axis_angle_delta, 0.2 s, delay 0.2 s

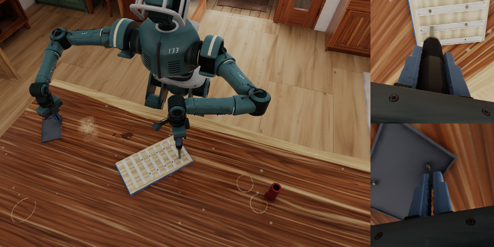R 403 -478 28, 0 0 -100, -99 17 0, 5. L 412 178 165, 1 0 -100, -86 -50 -1, 28. Base. Camera 978 407 1072, -57 -20 -80, -32 95 -1

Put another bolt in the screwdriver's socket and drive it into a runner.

right position: 0.0 -0.1 0.0; rotation: -0.40 0.88 -0.26 0.1; gripper: 0.8
left position: -0.1 0.0 -0.2; rotation: 0.04 0.98 0.19 0.4; gripper: 0.0
base: 0.0 0.0 0.0
